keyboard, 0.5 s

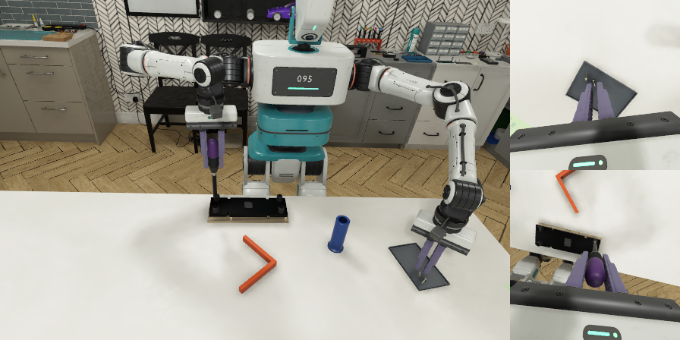R -101 490 715, 0 100 0, -99 0 -12, 31. L 491 687 524, 1 100 0, -79 1 62, 10. Base. Camera 718, 2 58 81, 100 -4 0

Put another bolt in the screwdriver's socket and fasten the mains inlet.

R> x10 L> d1 f11 w1
